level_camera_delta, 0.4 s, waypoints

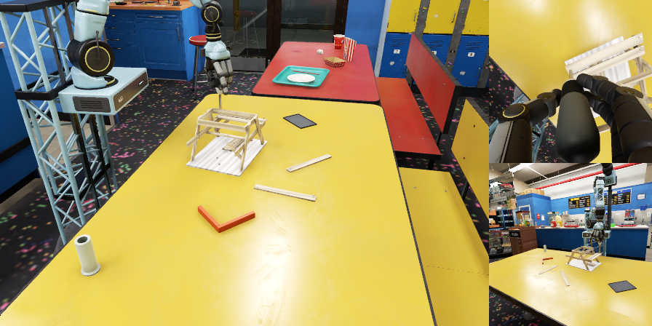R -120 484 1529, 2 100 -1, 66 -2 -75, 24, tips 0 -22 175, 30 18 177, 0 26 178, -30 95 177. Base. Camera 729, 0 49 87, 100 1 0

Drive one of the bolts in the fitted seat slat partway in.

R499500506500559500485t500523490i500481492m500478492r500500500 B500500500
